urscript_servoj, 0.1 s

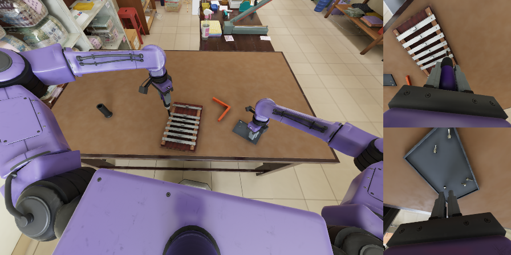R joints 84 48 71 95 -67 -94 -146, 475 -263 31, -15 -14 -98, 68 -74 0, 10. L joints 119 47 56 104 -48 -87 38, 505 215 199, 1 -1 -100, 58 81 0, 31. Torso joints 745. Base. Camera 114 12 682, 47 9 -88, 19 -98 0
servoj([1.4716, 0.8438, 1.2320, 1.6599, -1.1665, -1.6425, -2.5505]) # right
rq_move(227) # right
servoj([2.0710, 0.8264, 0.9833, 1.8120, -0.8451, -1.5260, 0.6708]) # left
rq_move(171) # left
set_torso([0.745])
set_base([0.000, 0.000, 0.0000])

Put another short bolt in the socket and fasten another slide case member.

servoj([1.4619, 0.8410, 1.2293, 1.6547, -1.1777, -1.6298, -2.5554]) # right
servoj([2.0731, 0.8268, 0.9837, 1.8130, -0.8435, -1.5279, 0.6719]) # left
rq_move(198) # left
set_base([0.000, 0.000, 0.0001])
